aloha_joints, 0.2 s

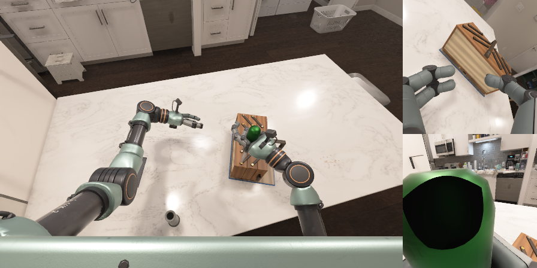R joints -21 9 124 80 -37 23, 479 -113 314, 76 65 -2, 65 -76 -1, 0, tips 0 6 136, 12 -30 59, -12 -31 60. L joints 32 -2 51 67 -83 34, 590 2 174, 5 -93 -37, -77 -28 58, 40, tips 0 29 130, 12 -28 131, -12 -28 131. Torso joints 796. Base. Head 0 56. Camera 125 -1 785, 56 0 -83, 0 -100 0
[0.558, -0.034, 0.897, 1.169, -1.453, 0.594, 0.32, 0.000, 0.029, 0.130, 0.012, -0.028, 0.131, -0.012, -0.028, 0.131, -0.365, 0.159, 2.161, 1.399, -0.654, 0.394, 0.00, 0.000, 0.006, 0.136, 0.012, -0.030, 0.059, -0.012, -0.031, 0.060, 0.796, 0.000, 0.000, 0.000, 0.001, 0.977]

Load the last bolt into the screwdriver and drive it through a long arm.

[0.557, -0.034, 0.898, 1.169, -1.454, 0.594, 0.32, 0.000, 0.029, 0.130, 0.012, -0.028, 0.131, -0.012, -0.028, 0.131, -0.368, 0.166, 2.161, 1.402, -0.650, 0.397, 0.00, 0.000, 0.013, 0.132, 0.008, 0.012, 0.021, -0.008, 0.011, 0.020, 0.796, 0.000, 0.000, 0.000, 0.001, 0.979]
